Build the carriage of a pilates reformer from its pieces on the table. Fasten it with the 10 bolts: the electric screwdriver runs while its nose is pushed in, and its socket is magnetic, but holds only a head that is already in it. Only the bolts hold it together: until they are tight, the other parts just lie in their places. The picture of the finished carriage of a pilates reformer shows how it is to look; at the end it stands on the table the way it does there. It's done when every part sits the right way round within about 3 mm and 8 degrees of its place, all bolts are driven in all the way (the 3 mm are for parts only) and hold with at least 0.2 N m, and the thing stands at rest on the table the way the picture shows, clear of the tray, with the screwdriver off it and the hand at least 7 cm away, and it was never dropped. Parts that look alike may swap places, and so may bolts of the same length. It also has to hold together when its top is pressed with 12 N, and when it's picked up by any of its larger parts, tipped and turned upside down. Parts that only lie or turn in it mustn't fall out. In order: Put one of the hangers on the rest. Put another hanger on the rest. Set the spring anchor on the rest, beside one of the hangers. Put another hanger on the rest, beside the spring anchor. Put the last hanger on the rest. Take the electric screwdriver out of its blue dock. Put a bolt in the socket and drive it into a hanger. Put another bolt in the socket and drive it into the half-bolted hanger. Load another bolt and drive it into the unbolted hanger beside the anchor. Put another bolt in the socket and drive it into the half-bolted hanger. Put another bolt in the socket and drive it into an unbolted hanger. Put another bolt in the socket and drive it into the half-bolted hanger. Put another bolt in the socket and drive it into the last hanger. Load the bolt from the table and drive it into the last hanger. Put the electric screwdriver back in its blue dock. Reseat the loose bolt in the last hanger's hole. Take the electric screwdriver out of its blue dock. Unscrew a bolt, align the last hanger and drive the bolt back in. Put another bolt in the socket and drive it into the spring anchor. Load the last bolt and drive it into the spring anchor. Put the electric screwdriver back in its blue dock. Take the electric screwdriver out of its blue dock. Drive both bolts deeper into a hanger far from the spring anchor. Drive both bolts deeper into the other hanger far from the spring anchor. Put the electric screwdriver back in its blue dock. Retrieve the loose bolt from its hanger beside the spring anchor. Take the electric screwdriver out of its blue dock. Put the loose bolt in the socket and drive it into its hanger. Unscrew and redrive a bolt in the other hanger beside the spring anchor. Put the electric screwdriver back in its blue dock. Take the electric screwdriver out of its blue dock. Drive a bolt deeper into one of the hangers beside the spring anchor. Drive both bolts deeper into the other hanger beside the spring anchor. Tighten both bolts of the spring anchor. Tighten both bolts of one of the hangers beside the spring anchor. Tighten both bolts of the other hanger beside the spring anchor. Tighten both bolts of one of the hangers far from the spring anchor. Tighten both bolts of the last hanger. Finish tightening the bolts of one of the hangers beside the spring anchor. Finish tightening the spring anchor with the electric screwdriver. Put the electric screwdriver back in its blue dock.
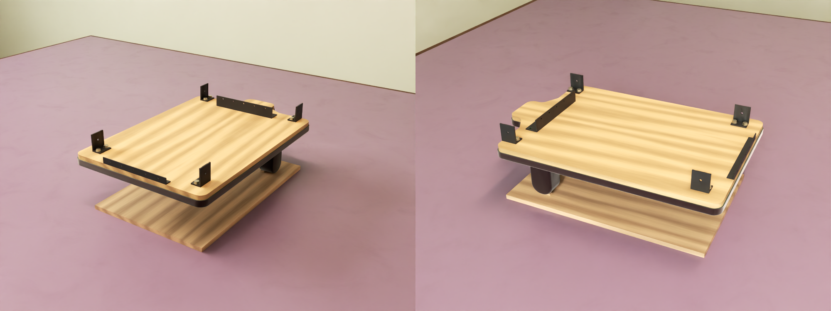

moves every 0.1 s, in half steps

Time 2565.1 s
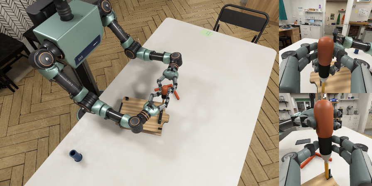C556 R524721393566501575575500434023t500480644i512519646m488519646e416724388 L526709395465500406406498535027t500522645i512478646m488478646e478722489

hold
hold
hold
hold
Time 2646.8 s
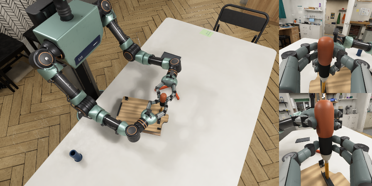C556 R521721381567501575575502433023t500480645i512520646m488520646e414721380 L523709383464501407407497535027t500522645i512478646m488478646e477719480

Rt500531483i500474489m500473488
hold
Rt500530484
hold
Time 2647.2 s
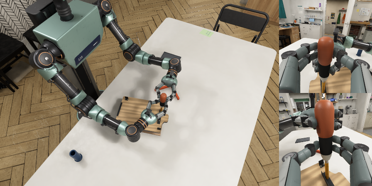C556 R521721381567501574574502433023t500481644i512520646m488520646e414721380 L523709383465502406406497535027t500522645i512478646m488478646e477719480

hold
hold
hold
hold
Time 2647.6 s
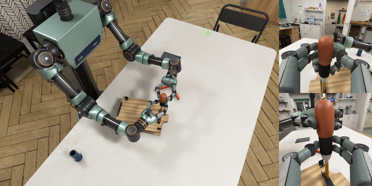C556 R521721381567501574574502433023t500481644i512520646m488520646e414721380 L523709383465501406406497535027t500522645i512478646m488478646e477719480

hold
hold
hold
hold
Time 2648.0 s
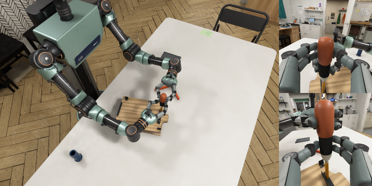C556 R521721381567501574574502433023t500481644i512520646m488520646e414721380 L523709383465501406406497535027t500522645i512478646m488478646e477719480

hold
hold
hold
hold
